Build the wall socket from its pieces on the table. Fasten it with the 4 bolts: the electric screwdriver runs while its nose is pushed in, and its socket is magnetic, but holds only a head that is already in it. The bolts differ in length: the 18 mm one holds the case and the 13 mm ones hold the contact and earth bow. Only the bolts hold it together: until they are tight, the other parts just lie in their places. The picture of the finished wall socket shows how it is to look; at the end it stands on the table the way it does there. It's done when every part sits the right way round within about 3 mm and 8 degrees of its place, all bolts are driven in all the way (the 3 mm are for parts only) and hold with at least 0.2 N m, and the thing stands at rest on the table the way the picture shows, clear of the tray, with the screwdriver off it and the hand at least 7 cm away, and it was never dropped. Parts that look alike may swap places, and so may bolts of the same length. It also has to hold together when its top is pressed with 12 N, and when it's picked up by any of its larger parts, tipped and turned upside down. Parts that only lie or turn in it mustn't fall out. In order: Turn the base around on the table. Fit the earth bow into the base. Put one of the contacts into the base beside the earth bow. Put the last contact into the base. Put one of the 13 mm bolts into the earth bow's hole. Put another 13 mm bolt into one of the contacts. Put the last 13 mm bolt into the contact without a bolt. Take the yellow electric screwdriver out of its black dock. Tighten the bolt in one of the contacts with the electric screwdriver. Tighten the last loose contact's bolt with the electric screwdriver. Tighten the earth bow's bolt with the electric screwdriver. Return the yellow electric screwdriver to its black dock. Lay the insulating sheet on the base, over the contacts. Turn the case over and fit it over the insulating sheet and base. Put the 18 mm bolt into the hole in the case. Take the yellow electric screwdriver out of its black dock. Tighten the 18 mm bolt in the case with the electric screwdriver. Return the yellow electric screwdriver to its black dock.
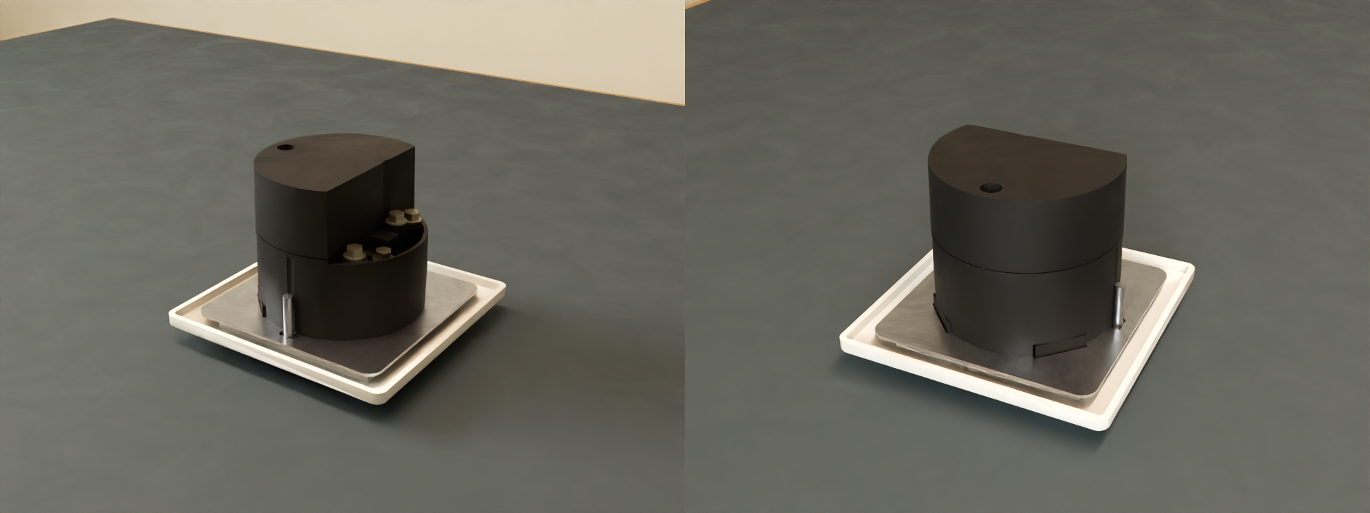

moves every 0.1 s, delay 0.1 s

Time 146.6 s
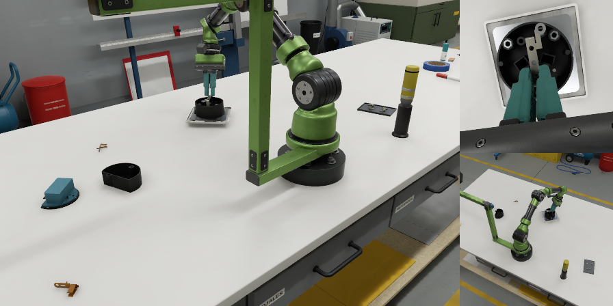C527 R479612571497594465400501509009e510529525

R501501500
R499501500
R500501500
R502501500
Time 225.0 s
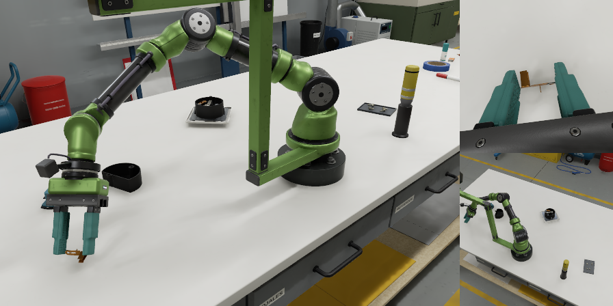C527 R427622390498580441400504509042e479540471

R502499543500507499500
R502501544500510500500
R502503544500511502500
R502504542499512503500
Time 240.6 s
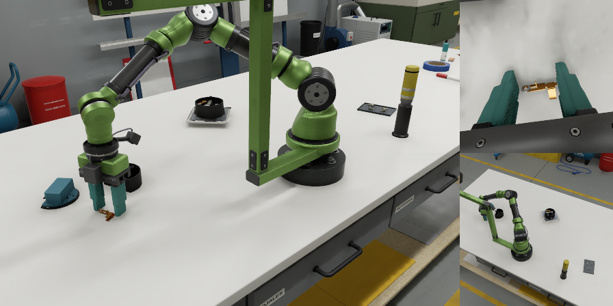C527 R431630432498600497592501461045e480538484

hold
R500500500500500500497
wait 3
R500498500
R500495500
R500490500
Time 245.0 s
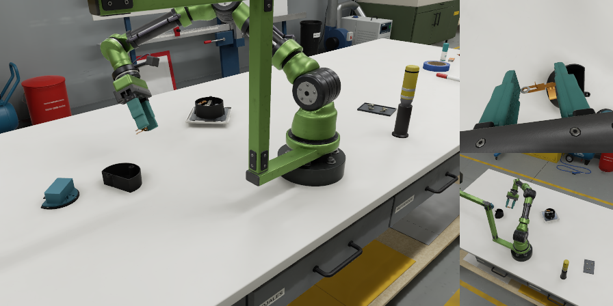C527 R446603486539575447469456416042e497533517

R516493540490530487500
R517494539490530487500
R518495540490530488500e532502525
R518495541489531489500
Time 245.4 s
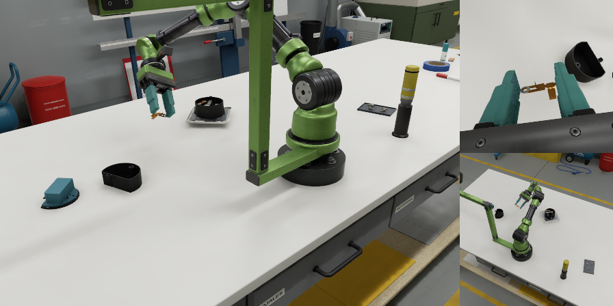C527 R453599504522559422427457447042e508533528

R518495541487532489500
R519496540487531490500
R519498539487531492500
R519499538487531493500
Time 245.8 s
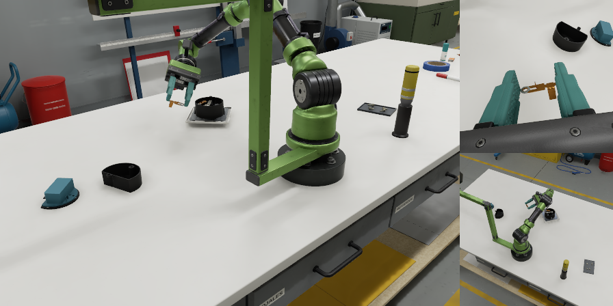C527 R461597522489542410406465495042e523534537

R519500537487531494500
R519502537487531496500
R520503537487531497500
R521503537487531498500
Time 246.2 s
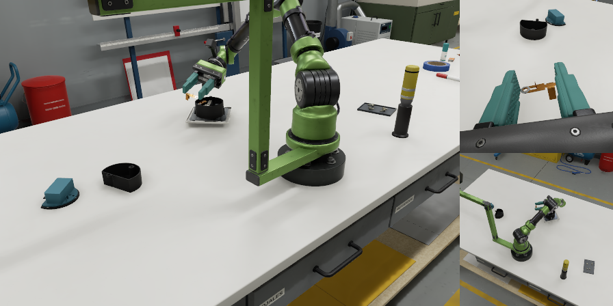C527 R469597538450527418413478545042e537533540

R521505538487531499500
R521507537488531500500
R519509532489527501500
R515509525492522501500
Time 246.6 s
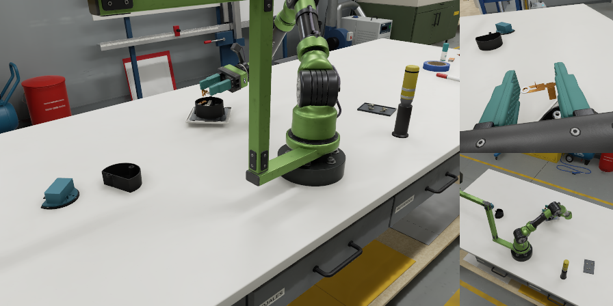C527 R478600555418515445444492582042e548532541

R510508516494515501500
R506506509497508501500
R503503504499503500500
R500500501500501500500
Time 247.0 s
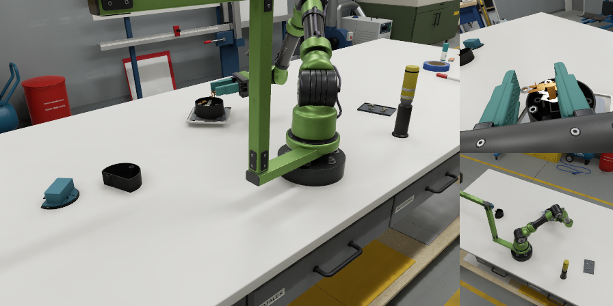C527 R483603563407509465465499594042e553534541

hold
hold
hold
hold
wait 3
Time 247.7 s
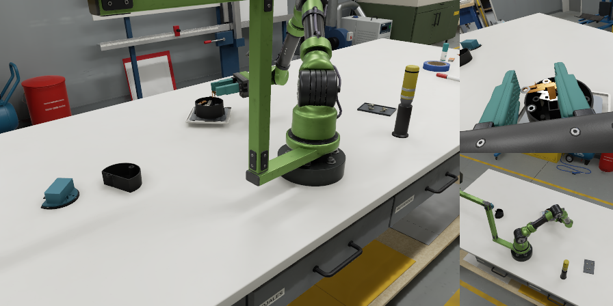C527 R483603563406509466466499594042e553534541

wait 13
R500502500499501499500
R500505500
R500506500498502499500
R500506500498502498500
R500504500
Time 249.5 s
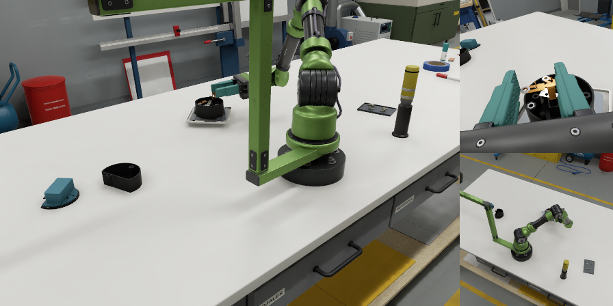C527 R483605563406510468468502595042e553534542

hold
hold
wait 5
R500501500
R500502500
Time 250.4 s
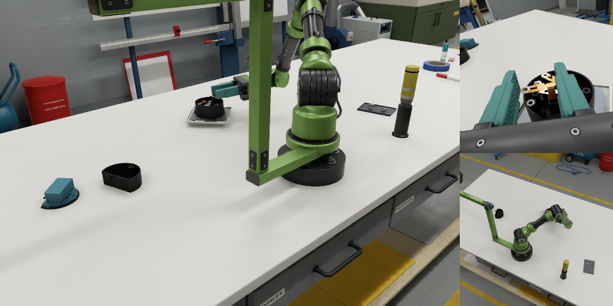C527 R483606563406511468468503595042e552534542

R499504500
R499505500
R500505500
R501505500
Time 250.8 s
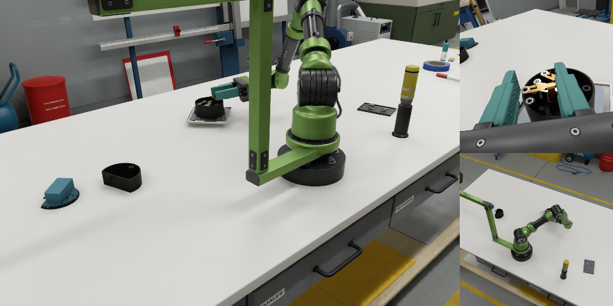C527 R483607563406511468468503595042e552535542

R500506500
R500505500
R500504500
R500504500
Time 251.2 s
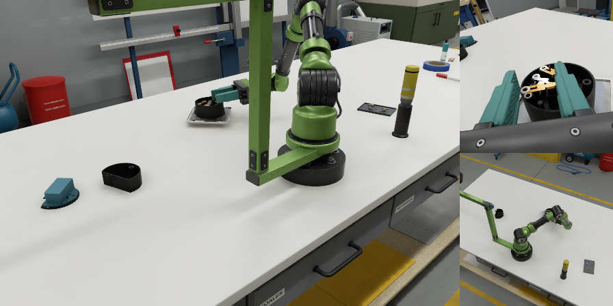C527 R483609563406511468468503595042e552537543

R499503500
hold
hold
hold
hold
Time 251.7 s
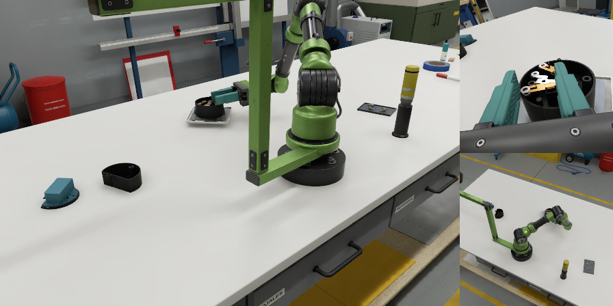C527 R483610563406511468468503595042e552538544

hold
hold
hold
R500500500500500500505
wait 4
R500499501
R501497501
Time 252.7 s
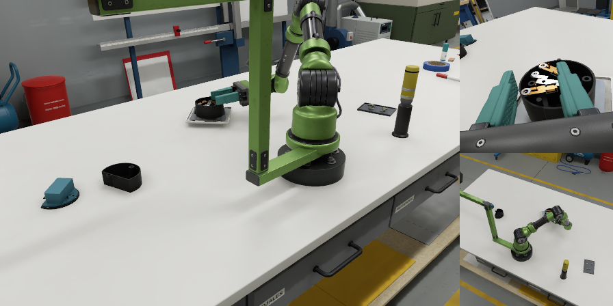C527 R483610563406511468468503595047e552538544

R501494500
R500491499500500500523
R500488500
R500486500
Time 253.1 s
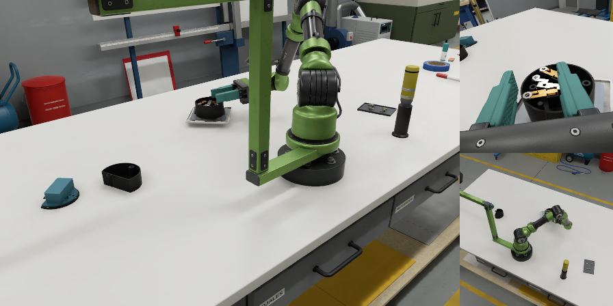C527 R483608563406511468468503595047e552536543

R500488500
R500491500
R500495500
hold
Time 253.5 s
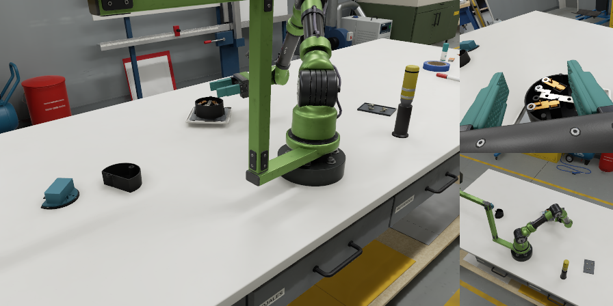C527 R483603563406511468468503595070e552532540

hold
hold
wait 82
R504500502500500499500
R510501504501500497524
